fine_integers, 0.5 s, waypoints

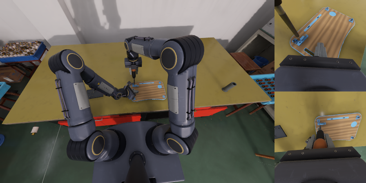R 515 -21 201, 0 0 -100, 0 -100 0, 34. L 441 -38 37, 38 -68 -63, -87 -49 1, 0. Base. Camera 41 -6 719, 51 -5 -86, -9 -100 0
51456,-2147,20061,31406,-4,-39,3439,44132,-3846,3722,21614,-12598,10189,0,0,0,0

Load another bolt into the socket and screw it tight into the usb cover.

51740,-1666,19421,31415,-23,19,2408,44177,-3727,2228,21821,-12517,10164,448,0,8,0
